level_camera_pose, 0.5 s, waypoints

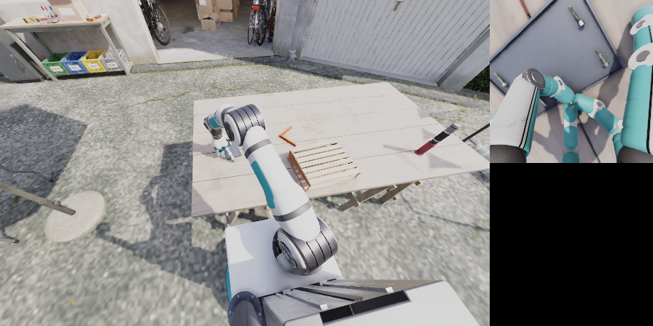R -130 806 660, 14 99 6, -91 15 -39, 2, tips 0 -8 131, 98 -32 141, 6 6 132, -7 7 132, -97 -31 141. Base. Head -11 55. Camera 1573, 0 82 58, 100 0 0
R468702415514599506409515461002t500500500i500500500m500500500r500500500l500500500 B500500500 E500500

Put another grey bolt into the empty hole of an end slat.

R468694415502600500408502461000i499501501m498500499r502500498l501500501
